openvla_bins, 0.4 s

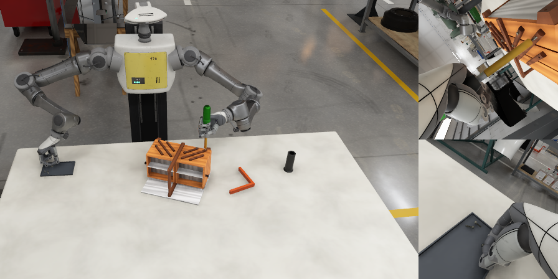R -761 124 1977, 11 88 47, -92 27 -28, 0, tips 19 45 123, 19 57 123, 7 47 74, -11 44 66. L -27 -11 1755, -31 64 -71, 95 14 -28, 0, tips 23 -65 115, 22 -42 71, 6 -40 72, -10 -39 64. Base. Camera 1333, 5 -80 -60

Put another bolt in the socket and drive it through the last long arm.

128 128 128 128 128 128 0 128 128 128 128 129 129 128 128 128 128 128 128 127 131 130 128 128 128 0 128 128 128 128 128 128 128 128 128 128 128 128 128 128 128
